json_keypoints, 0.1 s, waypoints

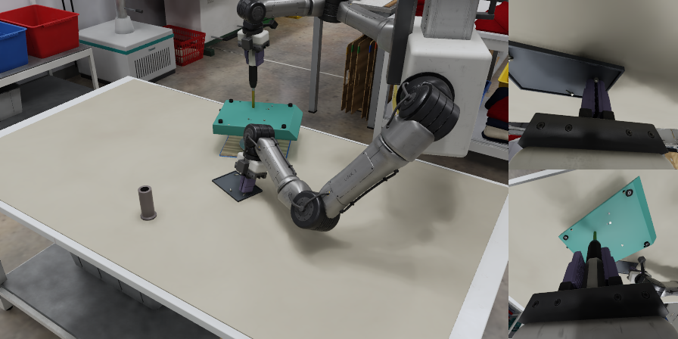R 546 -312 307, -4 -10 -99, -93 38 0, 28. L 505 45 21, 19 25 -95, -79 62 0, 2. Base. Camera 228 1299 899, 17 -83 -53, -98 -19 -1
{"right": {"points": [551.1, -299.4, 426.6, 568.1, -320.8, 307.3, 523.7, -302.7, 307.3]}, "left": {"points": [482.5, 15.7, 134.8, 496.2, 52.1, 20.7, 513.8, 38.2, 20.6]}, "base": [0.0, 0.0, 0.000]}

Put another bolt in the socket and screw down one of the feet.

{"right": {"points": [552.5, -299.2, 422.5, 555.2, -315.5, 303.2, 536.6, -307.9, 303.4]}, "left": {"points": [482.2, 15.7, 136.8, 495.0, 53.1, 22.7, 515.1, 37.2, 22.6]}, "base": [0.1, 0.3, 0.001]}
